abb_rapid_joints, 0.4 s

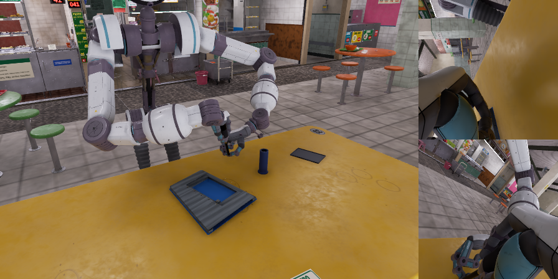R joints 63 16 -60 96 100 -80 -70, 478 191 934, -18 30 -94, -67 66 34, 23, tips 20 29 153, 32 71 154, 8 74 154. L joints 32 73 -55 111 139 -41 -172, 456 231 808, 59 -59 -54, 71 71 0, 0, tips 24 -50 132, 28 -67 135, 9 -55 81. Torso joints 517. Base. Camera 1529 -368 1458, -83 38 -42, 43 90 -3
T_ROB_R: MoveAbsJ [63.3,15.6,-60.4,96.0,99.7,-80.4,-70.5], vmax, fine, tool0;
T_ROB_R: g_MoveTo 23.0;
T_ROB_R: Set_thumb [20.4,29.5,152.8];
T_ROB_R: Set_index [32.3,71.3,154.2];
T_ROB_R: Set_middle [7.9,74.4,154.4];
T_ROB_L: MoveAbsJ [32.1,73.0,-54.9,111.4,138.7,-41.3,-172.4], vmax, fine, tool0;
T_ROB_L: g_MoveTo 0.0;
T_ROB_L: Set_thumb [24.2,-50.1,132.2];
T_ROB_L: Set_index [27.6,-66.5,135.1];
T_ROB_L: Set_middle [8.9,-54.9,80.9];
Set_torso [517.4];
Set_base [0.0,0.0,0.0];

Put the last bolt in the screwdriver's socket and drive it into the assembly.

T_ROB_R: MoveAbsJ [63.3,15.6,-60.4,96.2,99.6,-80.3,-70.2], vmax, fine, tool0;
T_ROB_R: g_MoveTo 8.0;
T_ROB_R: Set_thumb [22.7,62.5,142.7];
T_ROB_R: Set_index [30.2,57.4,148.1];
T_ROB_R: Set_middle [7.2,54.8,143.6];
T_ROB_L: MoveAbsJ [32.1,73.0,-54.9,111.5,138.8,-41.2,-172.5], vmax, fine, tool0;
T_ROB_L: Set_thumb [24.6,-51.4,131.6];
T_ROB_L: Set_index [27.7,-65.1,134.3];
T_ROB_L: Set_middle [8.9,-54.9,80.8];
Set_base [0.1,0.1,0.0];
